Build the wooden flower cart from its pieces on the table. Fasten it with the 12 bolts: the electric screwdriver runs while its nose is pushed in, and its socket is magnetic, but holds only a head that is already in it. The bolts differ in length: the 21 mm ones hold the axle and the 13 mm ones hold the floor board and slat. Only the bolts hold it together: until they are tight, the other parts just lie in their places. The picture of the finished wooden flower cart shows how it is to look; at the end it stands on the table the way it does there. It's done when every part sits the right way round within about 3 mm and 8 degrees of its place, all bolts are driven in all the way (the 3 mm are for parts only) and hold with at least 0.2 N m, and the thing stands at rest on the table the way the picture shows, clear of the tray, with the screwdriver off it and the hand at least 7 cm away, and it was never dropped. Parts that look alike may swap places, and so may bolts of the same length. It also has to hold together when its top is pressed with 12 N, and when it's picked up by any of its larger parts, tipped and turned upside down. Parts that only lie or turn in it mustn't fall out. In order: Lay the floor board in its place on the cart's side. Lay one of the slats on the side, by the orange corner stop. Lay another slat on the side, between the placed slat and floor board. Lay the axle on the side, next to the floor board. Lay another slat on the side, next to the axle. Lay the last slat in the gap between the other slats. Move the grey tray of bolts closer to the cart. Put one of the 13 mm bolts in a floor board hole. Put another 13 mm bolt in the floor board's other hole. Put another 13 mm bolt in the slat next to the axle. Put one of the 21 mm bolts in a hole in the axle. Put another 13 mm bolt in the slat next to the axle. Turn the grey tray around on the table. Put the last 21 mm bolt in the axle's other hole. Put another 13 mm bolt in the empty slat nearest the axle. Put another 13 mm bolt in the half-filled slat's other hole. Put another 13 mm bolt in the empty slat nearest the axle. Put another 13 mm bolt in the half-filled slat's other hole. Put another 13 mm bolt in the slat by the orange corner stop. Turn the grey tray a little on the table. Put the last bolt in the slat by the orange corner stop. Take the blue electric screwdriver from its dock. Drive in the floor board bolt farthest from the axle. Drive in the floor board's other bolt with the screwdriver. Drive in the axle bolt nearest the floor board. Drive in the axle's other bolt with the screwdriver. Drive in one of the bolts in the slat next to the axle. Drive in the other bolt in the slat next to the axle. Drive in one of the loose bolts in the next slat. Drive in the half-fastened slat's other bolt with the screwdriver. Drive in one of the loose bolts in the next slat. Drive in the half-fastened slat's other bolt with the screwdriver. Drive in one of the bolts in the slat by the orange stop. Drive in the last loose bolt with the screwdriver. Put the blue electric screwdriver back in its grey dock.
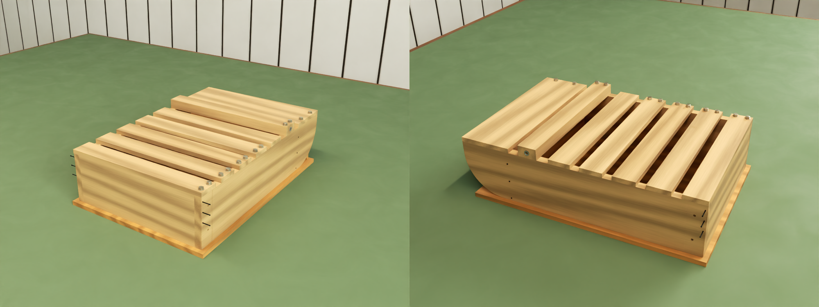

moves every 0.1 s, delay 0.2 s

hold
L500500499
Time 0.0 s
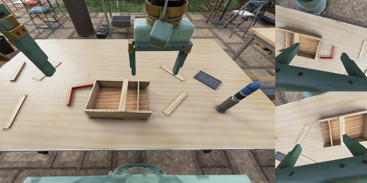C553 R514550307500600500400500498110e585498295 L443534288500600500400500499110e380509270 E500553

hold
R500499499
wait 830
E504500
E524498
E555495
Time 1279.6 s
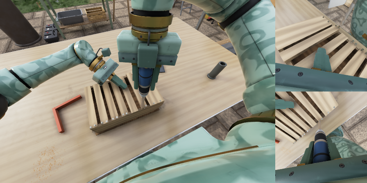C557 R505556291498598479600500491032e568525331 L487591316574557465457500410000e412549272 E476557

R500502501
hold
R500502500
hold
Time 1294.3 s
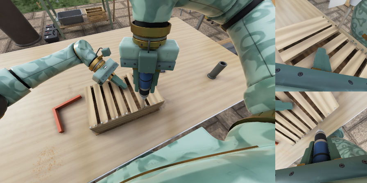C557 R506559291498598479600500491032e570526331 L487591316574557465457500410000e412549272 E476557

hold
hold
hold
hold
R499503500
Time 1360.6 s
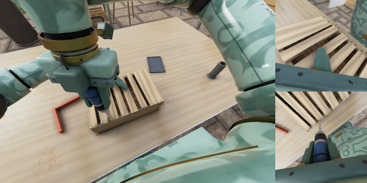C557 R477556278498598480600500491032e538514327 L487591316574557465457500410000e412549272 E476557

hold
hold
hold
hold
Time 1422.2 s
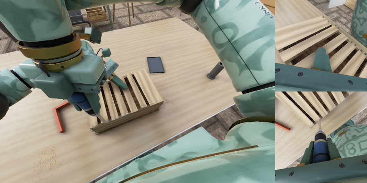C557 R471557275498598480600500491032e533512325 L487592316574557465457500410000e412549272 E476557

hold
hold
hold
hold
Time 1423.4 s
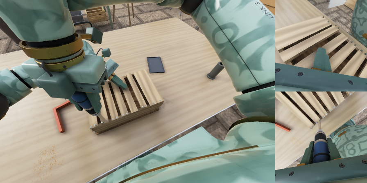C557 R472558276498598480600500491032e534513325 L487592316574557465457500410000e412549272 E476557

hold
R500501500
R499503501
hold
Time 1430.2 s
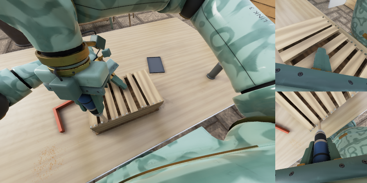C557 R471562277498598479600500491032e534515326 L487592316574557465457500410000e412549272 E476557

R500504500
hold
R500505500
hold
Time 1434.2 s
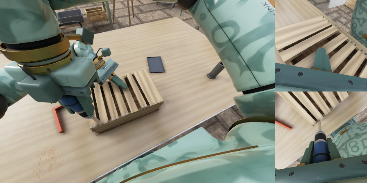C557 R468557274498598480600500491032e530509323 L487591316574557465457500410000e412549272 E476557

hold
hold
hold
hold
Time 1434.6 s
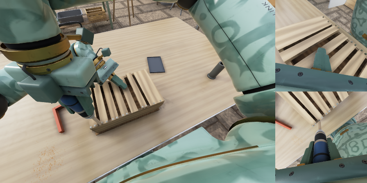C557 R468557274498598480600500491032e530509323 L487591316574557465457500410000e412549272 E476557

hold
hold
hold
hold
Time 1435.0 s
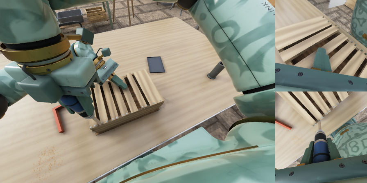C557 R468557274498598480600500491032e530509323 L487591316574557465457500410000e412549272 E476557

hold
hold
hold
hold
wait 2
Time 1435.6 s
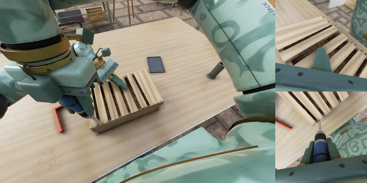C557 R468557274498598480600500491032e530509323 L487591316574557465457500410000e412549272 E476557

hold
hold
hold
hold
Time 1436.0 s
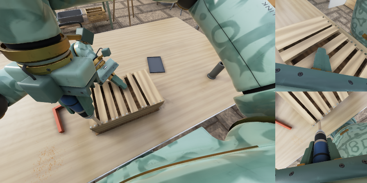C557 R468557274498598480600500491032e530509323 L487591316574557465457500410000e412549272 E476557

hold
hold
hold
hold
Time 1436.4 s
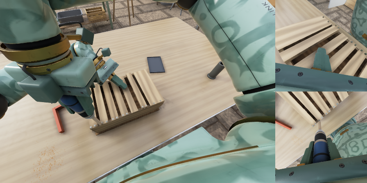C557 R468557274498598480600500491032e530509323 L487591316574557465457500410000e412549272 E476557

hold
hold
hold
hold
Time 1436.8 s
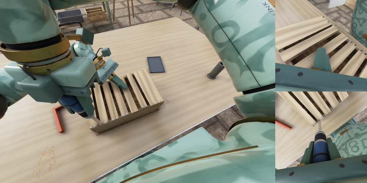C557 R468557274498598480600500491032e530509323 L487591316574557465457500410000e412549272 E476557

hold
hold
hold
hold
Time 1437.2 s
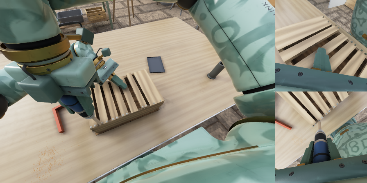C557 R468557274498598480600500491032e530509323 L487591316574557465457500410000e412549272 E476557

hold
hold
hold
hold
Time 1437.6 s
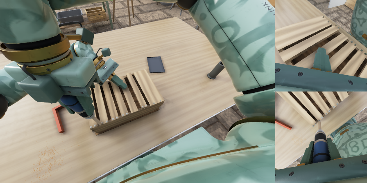C557 R468557274498598480600500491032e530509323 L487591316574557465457500410000e412549272 E476557

hold
hold
hold
hold
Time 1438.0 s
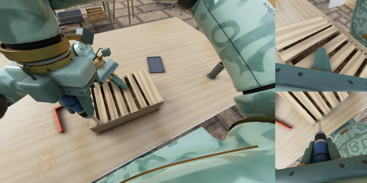C557 R468557274498598480600500491032e530509323 L487591316574557465457500410000e412549272 E476557

hold
hold
hold
hold
hold
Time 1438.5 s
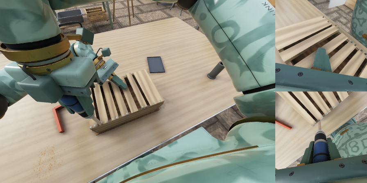C557 R468557274498598480600500491032e530509323 L487591316574557465457500410000e412549272 E476557

hold
hold
hold
hold
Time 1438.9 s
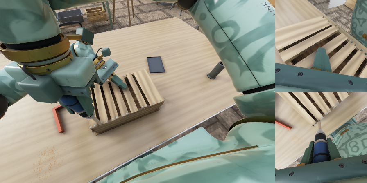C557 R468557274498598480600500491032e530509323 L487591316574557465457500410000e412549272 E476557

hold
hold
hold
hold
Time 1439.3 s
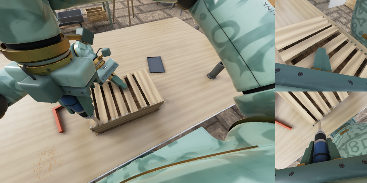C557 R468557274498598480600500491032e530509323 L487591316574557465457500410000e412549272 E476557

hold
hold
hold
hold
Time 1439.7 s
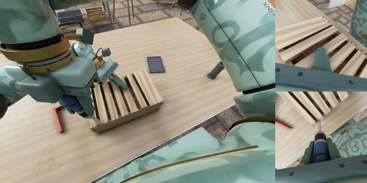C557 R468557274498598480600500491032e530509323 L487591316574557465457500410000e412549272 E476557

hold
hold
hold
hold
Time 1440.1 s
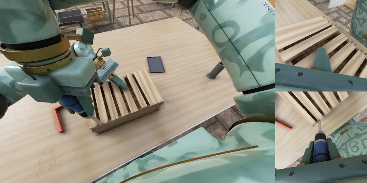C557 R468557274498598480600500491032e530509323 L487591316574557465457500410000e412549272 E476557

hold
hold
hold
hold
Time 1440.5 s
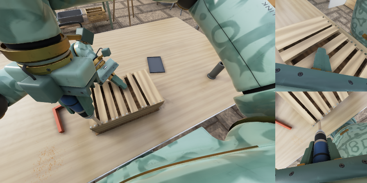C557 R468557274498598480600500491032e530509323 L487591316574557465457500410000e412549272 E476557

hold
hold
hold
hold
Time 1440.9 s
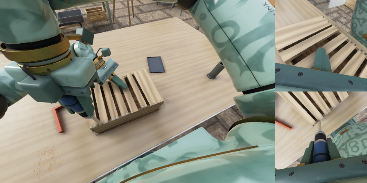C557 R468557274498598480600500491032e530509323 L487591316574557465457500410000e412549272 E476557

hold
hold
hold
hold
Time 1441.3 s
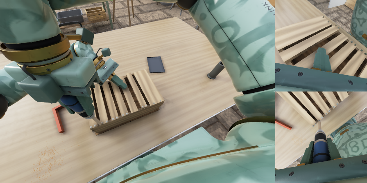C557 R468557274498598480600500491032e530509323 L487591316574557465457500410000e412549272 E476557

hold
hold
hold
hold
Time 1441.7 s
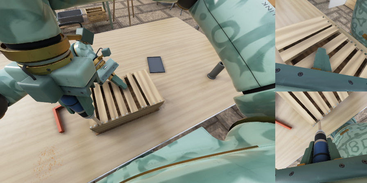C557 R468557274498598480600500491032e530509323 L487591316574557465457500410000e412549272 E476557

hold
hold
hold
hold
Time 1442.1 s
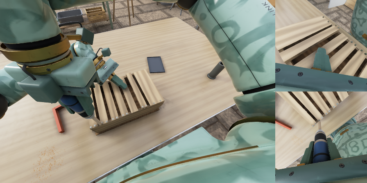C557 R468557274498598480600500491032e530509323 L487591316574557465457500410000e412549272 E476557

hold
hold
hold
hold
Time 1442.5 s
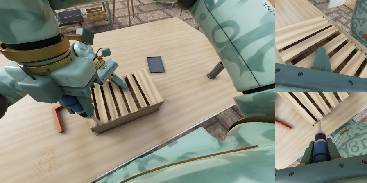C557 R468557274498598480600500491032e530509323 L487591316574557465457500410000e412549272 E476557

hold
hold
hold
hold
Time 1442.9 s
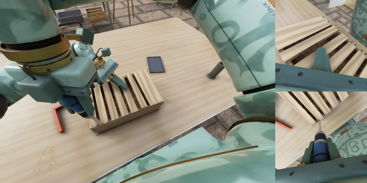C557 R468557274498598480600500491032e530509323 L487591316574557465457500410000e412549272 E476557

R500499501
R500500502
R500501503
R500502504
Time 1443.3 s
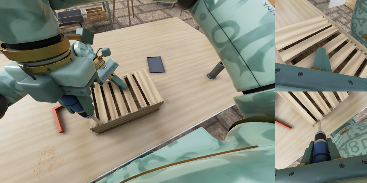C557 R468557274498598480600500491032e530510323 L487591316574557465457500410000e412549272 E476557

R500502503
R500502502
R501502501
R501502500
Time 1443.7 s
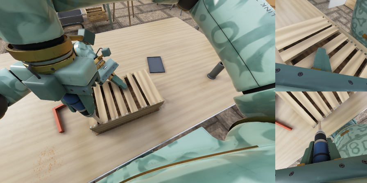C557 R468558275498598480600500491032e530510323 L487591316574557465457500410000e412549272 E476557

R501501500
hold
R501502501
hold
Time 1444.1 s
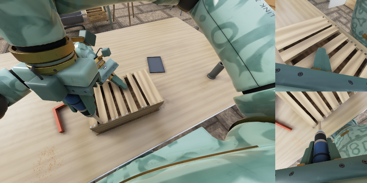C557 R468559275498598480600500491032e531511324 L487591316574557465457500410000e412549272 E476557

hold
hold
hold
hold
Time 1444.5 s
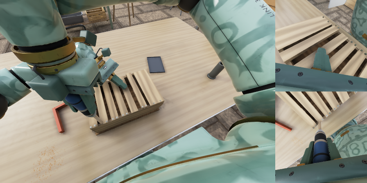C557 R468559275498598480600500491032e531511324 L487591316574557465457500410000e412549272 E476557

hold
hold
hold
hold
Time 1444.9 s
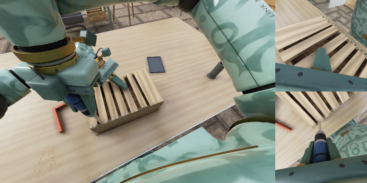C557 R468559275498598480600500491032e531511324 L487591316574557465457500410000e412549272 E476557

hold
hold
hold
hold
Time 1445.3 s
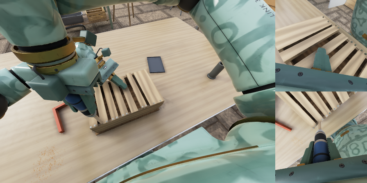C557 R468559275498598480600500491032e531511324 L487591316574557465457500410000e412549272 E476557

hold
hold
hold
hold
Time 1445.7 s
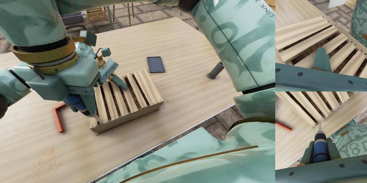C557 R468559275498598480600500491032e531511324 L487591316574557465457500410000e412549272 E476557

hold
hold
hold
hold
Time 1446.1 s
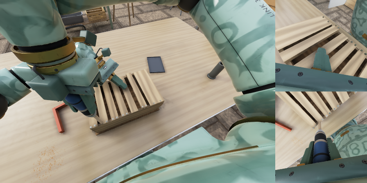C557 R468559275498598480600500491032e531511324 L487591316574557465457500410000e412549272 E476557

hold
hold
hold
R500503501
hold
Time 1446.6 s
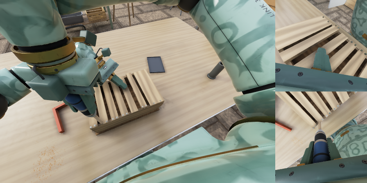C557 R468559275498598480600500491032e531511324 L487591316574557465457500410000e412549272 E476557

R500503501
R500504500
hold
hold
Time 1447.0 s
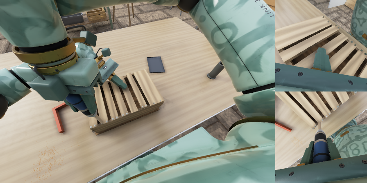C557 R468559276499598480600499491032e530511324 L487591316574557465457500410000e412549272 E476557

R499503501
R500504501
hold
R500503501
